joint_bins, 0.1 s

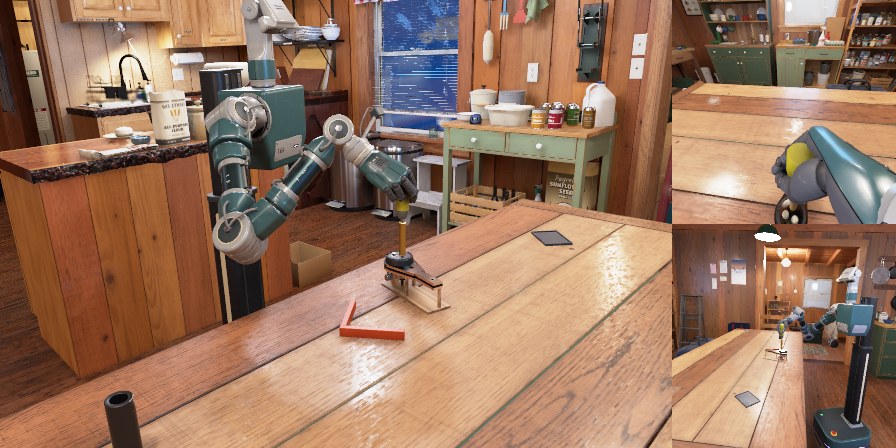R joints 31 37 -19 130 33 -93 81, 527 -121 228, 26 52 -81, 88 -47 -2, 0, tips 13 40 123, 24 46 124, 8 48 122, -10 44 55, -22 42 50. Torso joints 656. Base. Camera 966 -1267 558, -46 83 -30, 88 47 -4

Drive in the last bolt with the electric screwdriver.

128 128 127 128 127 128 128 0 128 128 128 128 128 128 128 128 128 128 128 128 128 128 128 128 128 128 128
